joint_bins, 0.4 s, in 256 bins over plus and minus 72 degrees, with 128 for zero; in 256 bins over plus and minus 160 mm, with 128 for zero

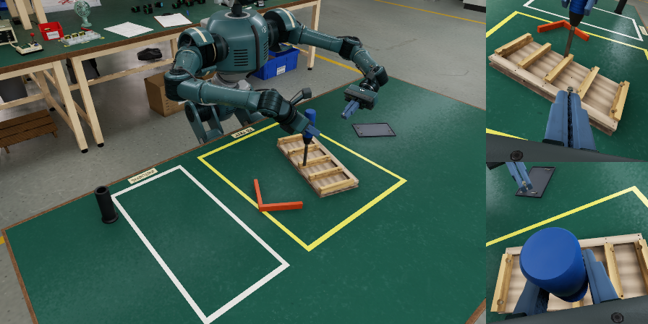R joints 94 44 -94 75 -44 59 -61, 583 -135 925, 14 76 -63, 98 -18 0, 35. L joints 73 42 -76 79 -45 54 -69, 557 72 892, 9 -91 -42, -100 -9 0, 2. Torso joints 267. Base. Camera 1223 -915 1535, -63 49 -60, 62 78 -1

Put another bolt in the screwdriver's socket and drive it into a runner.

128 128 128 128 128 128 128 3 128 128 128 128 128 128 128 1 128 128 128 128
